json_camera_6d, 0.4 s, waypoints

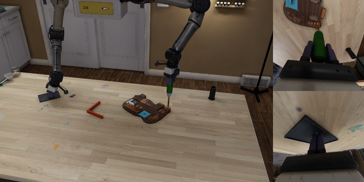R -624 31 1823, -42 75 52, -9 53 -84, 2. L 214 -64 1574, -1 84 54, 64 -41 65, 37. Base. Camera 1780, 0 -85 -53
{"right": {"position": [-0.624, 0.031, 1.823], "rotation": [0.905, 0.394, 0.158, -0.085, 0.534, -0.841], "gripper": 0.002}, "left": {"position": [0.214, -0.064, 1.574], "rotation": [-0.769, -0.349, 0.535, 0.639, -0.410, 0.651], "gripper": 0.037}, "base": [0.000, 0.000, 0.000]}

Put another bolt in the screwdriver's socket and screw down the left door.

{"right": {"position": [-0.624, 0.031, 1.824], "rotation": [0.905, 0.395, 0.157, -0.087, 0.534, -0.841], "gripper": 0.000}, "left": {"position": [0.214, -0.061, 1.573], "rotation": [-0.769, -0.349, 0.535, 0.639, -0.410, 0.651], "gripper": 0.000}, "base": [0.000, 0.000, 0.000]}
